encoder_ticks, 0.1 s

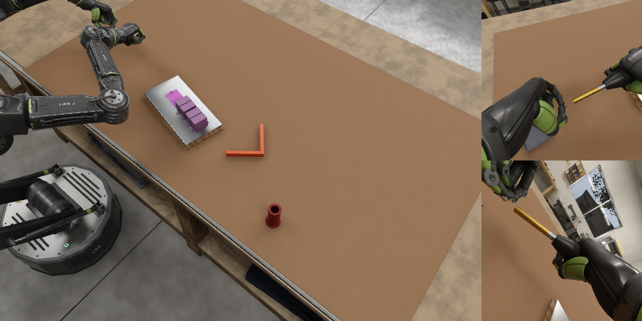R joints 72 34 -74 103 18 -77 51, 617 -133 888, 42 -25 -87, 90 23 37, 0, tips 36 65 101, 20 36 70, 6 35 70, -9 31 65, -22 30 62. L joints 74 25 -62 78 71 -72 56, 591 32 885, -26 -47 -84, -96 6 26, 0, tips 18 -40 106, 20 -52 108, 7 -45 63, -10 -43 56, -22 -42 51. Torso joints 311. Base. Camera -36 -1171 1863, 42 35 -84, 64 -77 0
2862,2430,1206,3216,2251,1175,2625,0,36,65,101,20,36,70,6,35,70,-9,31,65,-22,30,62,2889,2331,1337,2930,2861,1230,2684,0,18,-40,106,20,-52,108,7,-45,63,-10,-43,56,-22,-42,51,311,0,0,2048

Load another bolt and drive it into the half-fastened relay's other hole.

2858,2416,1208,3210,2247,1173,2634,0,34,68,101,22,43,55,5,43,59,-10,42,55,-22,41,51,2889,2331,1337,2932,2859,1230,2686,0,18,-43,104,20,-47,105,7,-44,63,-10,-43,56,-21,-42,51,311,0,0,2048
